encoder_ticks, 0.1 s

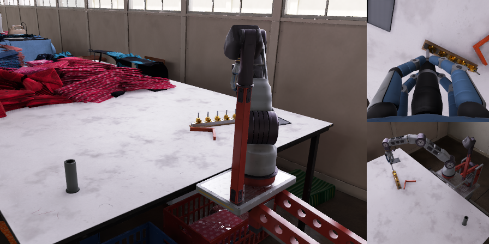R joints 44 44 59 0 77 -141, 814 -489 196, 0 -1 -100, -12 99 -1, 5, tips 19 -11 146, 18 10 145, -18 10 145, -18 -12 146. Torso joints 297. Base. Camera -368 975 635, 71 -63 -33, -66 -75 2
2553,2549,2721,2050,2919,442,5,19,-11,146,18,10,145,-18,10,145,-18,-12,146,297,0,0,2048

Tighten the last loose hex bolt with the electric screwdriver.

2556,2550,2726,2056,2913,438,0,16,5,138,26,-12,133,-10,-13,132,-10,12,133,297,0,0,2048
